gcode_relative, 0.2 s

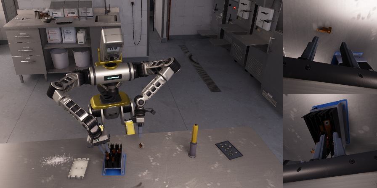R 555 -136 883, 5 34 -94, -25 -91 -34, 16. L 424 94 853, 28 -7 -96, 93 -23 29, 52. Base. Camera 1674 -261 1864, -84 24 -49, 28 96 0

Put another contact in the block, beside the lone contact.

T1 G91 G1 X0.0 Y0.0 Z-3.2 A0.0 B0.0 C0.0 S9.4
